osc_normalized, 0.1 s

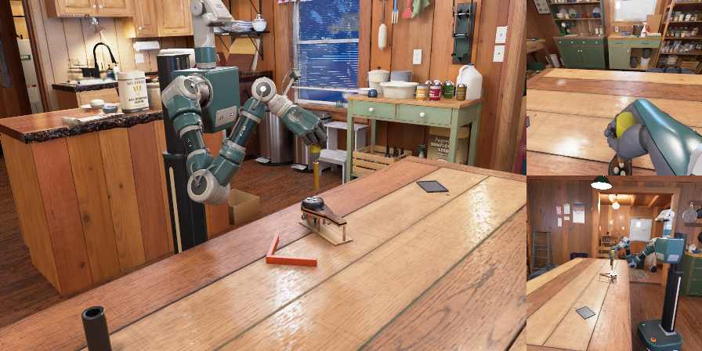R 527 -120 265, 26 53 -81, 88 -47 -2, 0, tips 13 40 123, 24 47 124, 7 48 123, -11 44 55, -22 42 50. Base. Camera 966 -1267 558, -46 83 -30, 88 47 -4

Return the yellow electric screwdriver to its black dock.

[0.000, 0.000, 0.000, 0.000, 0.000, 0.000, 1.00, 0.006, 0.001, 0.000, 0.000, 0.000, 0.000, 0.000, 0.000, 0.000, 0.000, 0.000, 0.000, 0.000, 0.000, 0.000, 0.000, 0.000, 0.000]
